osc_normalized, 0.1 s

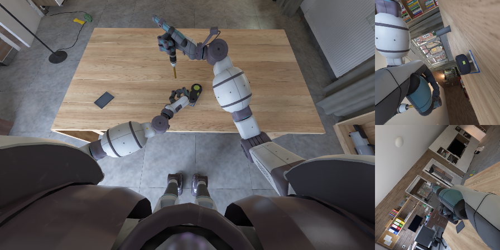R 554 156 1154, -57 82 3, 82 57 1, 0, tips 86 116 98, 32 46 78, 7 44 72. L 568 78 898, 97 19 -13, -22 95 -24, 0, tips 24 -50 133, 28 -65 135, 9 -55 83. Base. Camera 113 3 1500, 36 2 -93, 6 -100 0

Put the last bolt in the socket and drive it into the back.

[0.000, 0.000, 0.000, 0.000, 0.000, 0.000, 1.00, 0.000, 0.000, 0.000, 0.000, 0.000, 0.000, 0.000, 0.000, 0.000, 0.017, -0.065, 0.041, 0.038, -0.042, -0.038, 1.00, 0.000, 0.000, 0.000, 0.000, 0.000, 0.000, 0.000, 0.000, 0.000, 0.000, 0.000, 0.000]
